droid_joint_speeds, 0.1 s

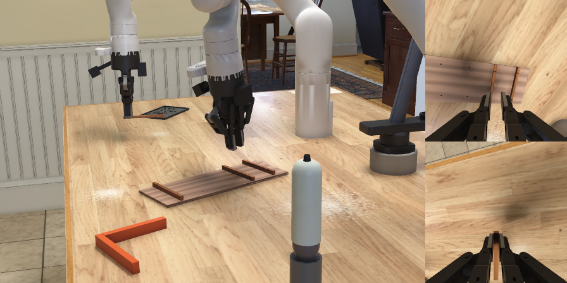R joints -17 39 0 95 -10 47 15, 536 -429 89, 2 13 -99, -15 -98 -13, 9. L joints 41 38 -9 97 -5 47 14, 348 -45 92, -14 -9 -99, -84 -52 16, 17. Camera 678 1230 450, -21 -94 -27, -97 22 -3

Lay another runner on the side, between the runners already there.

[-0.12, -0.19, -0.23, 0.39, -0.60, -0.15, 0.17, 1.00, -0.45, -0.01, -0.20, -0.05, -0.46, 0.12, 0.12, 0.72]
